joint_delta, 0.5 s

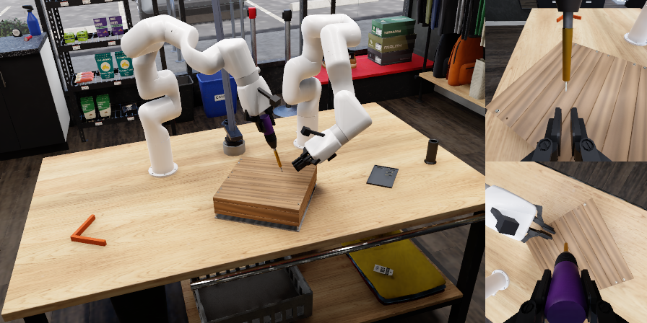R joints 24 -1 12 105 12 62 5, 474 9 341, 11 30 -95, 45 -87 -22, 36. L joints -18 10 22 129 63 64 -131, 484 127 168, -7 -84 -54, -100 7 2, 11. Camera 1753 -375 946, -85 20 -49, 26 96 -6

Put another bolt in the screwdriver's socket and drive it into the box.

R497476497460479581463464 L476468447513391515764500
